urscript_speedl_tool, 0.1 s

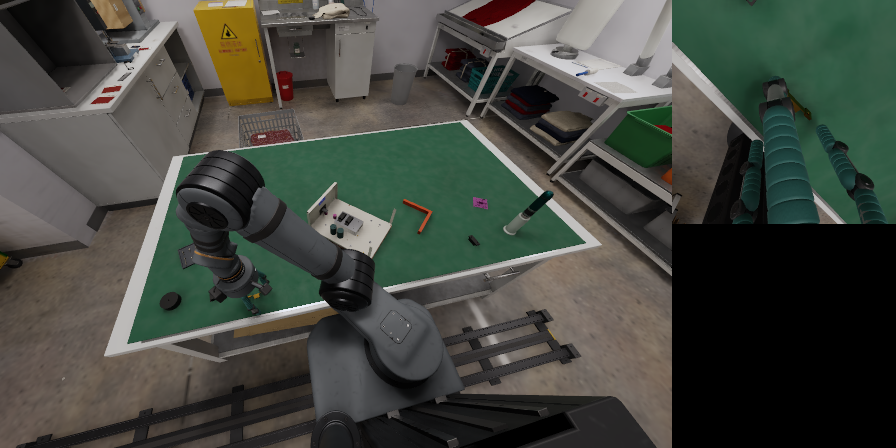R -264 730 245, 1 100 0, -36 1 93, 81. Base. Camera 764, 0 80 60, 100 0 0

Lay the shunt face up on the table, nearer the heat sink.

speedl(in_tool([0.005, 0.000, 0.028, 0.00, 0.00, 0.00]), a=5)
rq_move(94)
set_base([0.000, 0.000, 0.00])
